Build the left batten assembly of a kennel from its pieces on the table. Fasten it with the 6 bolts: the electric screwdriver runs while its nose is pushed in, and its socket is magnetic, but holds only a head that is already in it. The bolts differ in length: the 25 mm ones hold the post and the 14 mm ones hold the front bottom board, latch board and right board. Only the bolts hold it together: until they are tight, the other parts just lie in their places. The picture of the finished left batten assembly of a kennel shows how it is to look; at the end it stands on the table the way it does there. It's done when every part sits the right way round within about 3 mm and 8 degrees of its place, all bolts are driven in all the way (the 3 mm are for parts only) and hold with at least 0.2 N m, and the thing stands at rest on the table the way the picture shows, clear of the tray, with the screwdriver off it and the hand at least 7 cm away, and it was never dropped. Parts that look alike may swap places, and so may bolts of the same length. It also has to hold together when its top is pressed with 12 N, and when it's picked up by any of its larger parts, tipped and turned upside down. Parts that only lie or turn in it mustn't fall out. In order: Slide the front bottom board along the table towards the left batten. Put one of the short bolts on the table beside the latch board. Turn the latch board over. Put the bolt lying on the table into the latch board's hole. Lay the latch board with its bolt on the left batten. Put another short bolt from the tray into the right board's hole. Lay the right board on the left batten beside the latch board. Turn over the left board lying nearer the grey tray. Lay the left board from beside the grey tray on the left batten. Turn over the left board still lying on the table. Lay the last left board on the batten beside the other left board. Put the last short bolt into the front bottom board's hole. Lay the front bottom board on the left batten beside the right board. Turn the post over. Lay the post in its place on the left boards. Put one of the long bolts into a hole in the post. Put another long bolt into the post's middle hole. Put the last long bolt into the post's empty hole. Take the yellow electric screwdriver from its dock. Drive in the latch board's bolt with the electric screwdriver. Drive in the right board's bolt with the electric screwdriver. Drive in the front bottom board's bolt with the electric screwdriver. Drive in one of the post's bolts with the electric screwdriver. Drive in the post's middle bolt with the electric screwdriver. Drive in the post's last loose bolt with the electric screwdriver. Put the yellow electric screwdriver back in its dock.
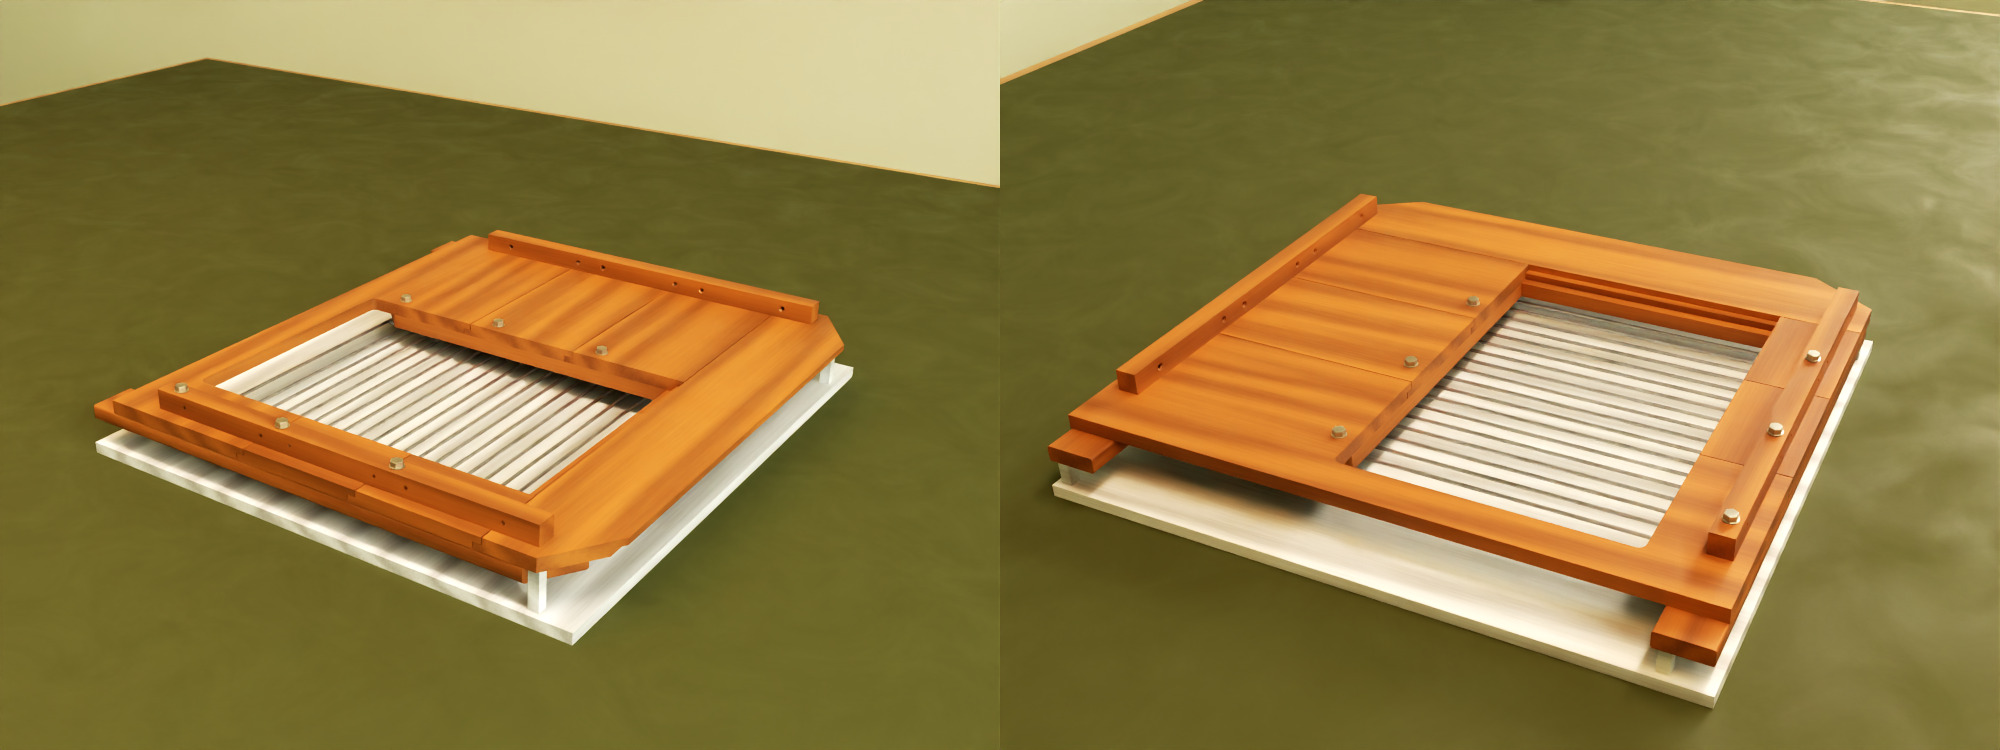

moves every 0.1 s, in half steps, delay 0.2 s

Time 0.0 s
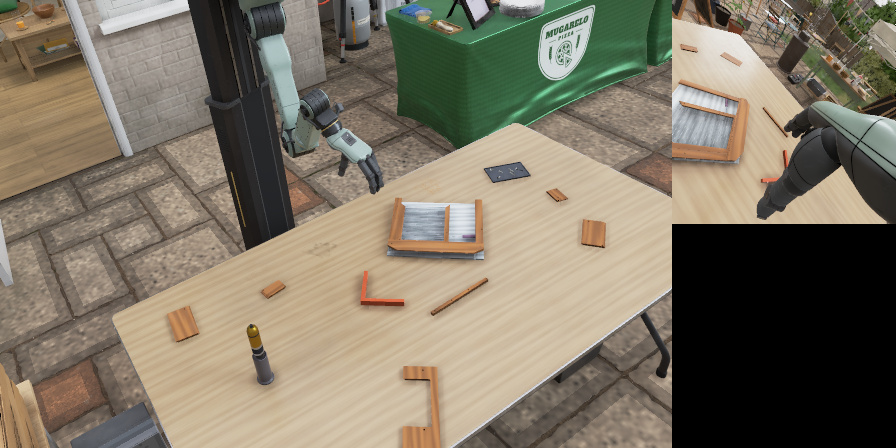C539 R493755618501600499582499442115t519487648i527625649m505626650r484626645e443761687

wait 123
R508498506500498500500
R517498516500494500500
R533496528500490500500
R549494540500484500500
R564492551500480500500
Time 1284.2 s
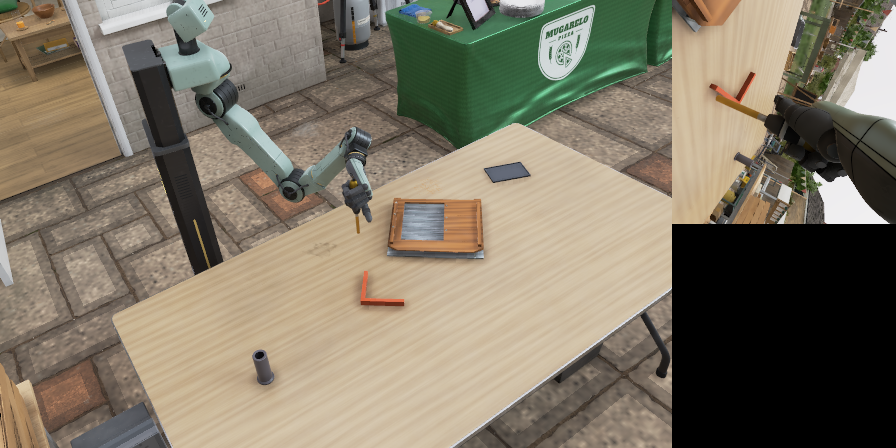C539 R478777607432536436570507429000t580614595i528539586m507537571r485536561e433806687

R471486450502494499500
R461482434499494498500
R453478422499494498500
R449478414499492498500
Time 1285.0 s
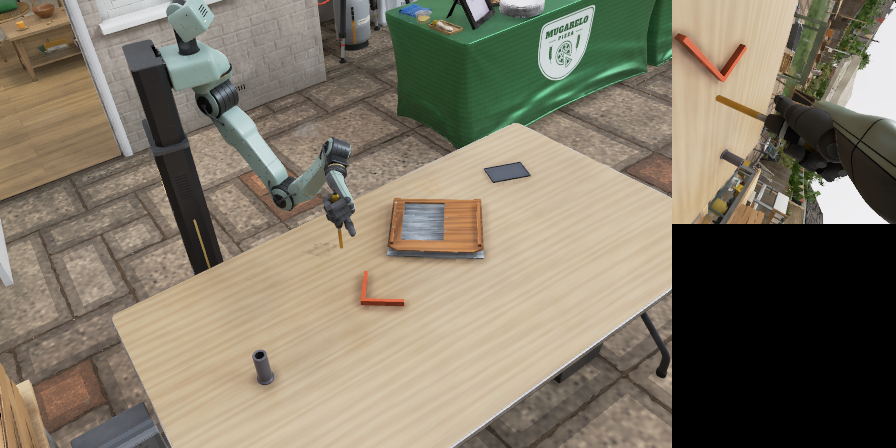C539 R463771581436536432575507434000t580614595i528539586m507537571r485536561e427806673

R449490414499490498500
R449492414499490498500
R449492413501492498500
R448492411502492499500
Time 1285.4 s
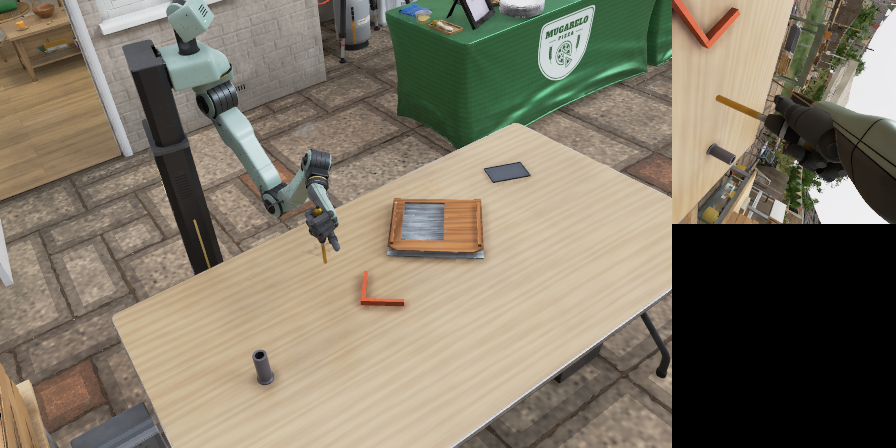C539 R452768561440536428579507439000t580614595i528539586m507537571r485536561e421803662

R450494410500490500500
R451494412499490498500
R449494413499490498500
R449496413499490498500
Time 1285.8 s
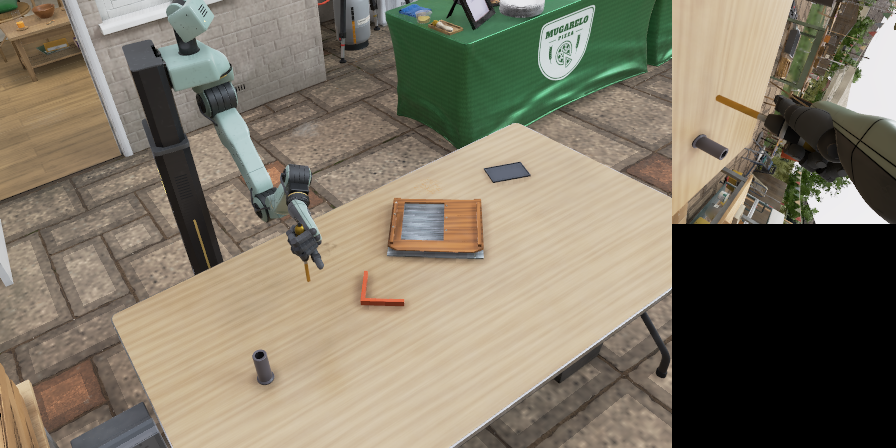C539 R441767541444536425582508443000t580614595i528539586m507537570r485536561e414799650

R449502414499492498500
R449504413499492498500
R449506413502490499500
R449506413502490499500
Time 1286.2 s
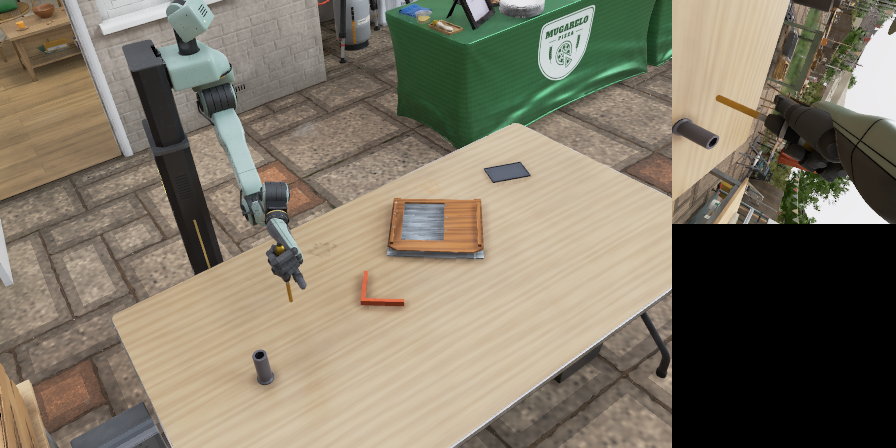C539 R430766521449536422585507447000t580614595i528539586m507537570r485536561e406794640

R449506413499490498500
R455506419499490498500
R460506430499492498500
R471506448499494498500
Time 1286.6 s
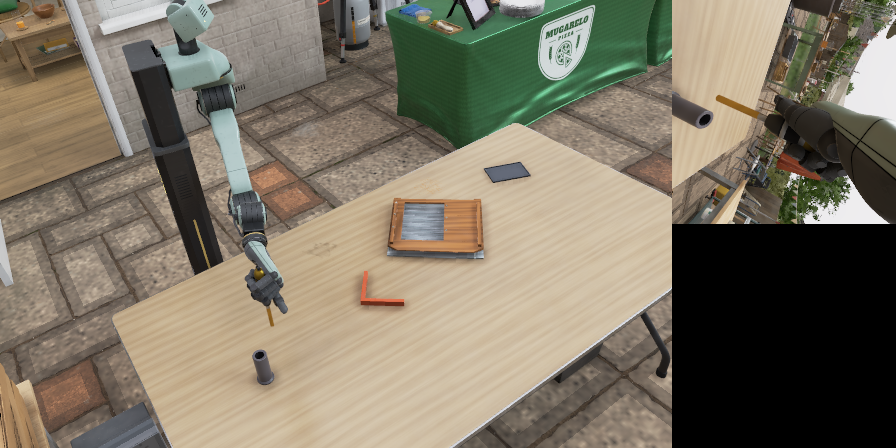C539 R418768501453536419588507452000t580614595i528539586m507537570r485536561e398785630

R480504466499494498500
R491502484
hold
hold
